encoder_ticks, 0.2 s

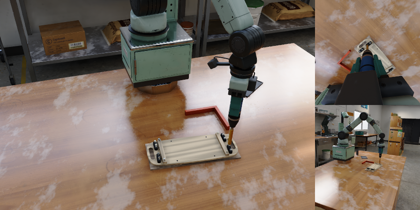R joints -7 42 11 98 -11 41 -28, 492 107 947, 1 1 -100, 79 -61 0, 36. Camera 1178 -361 1541, -77 24 -59, 30 95 0
1966,2521,2178,3165,1922,2509,1726,36

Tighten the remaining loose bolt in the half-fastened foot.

1965,2522,2177,3165,1922,2508,1726,27
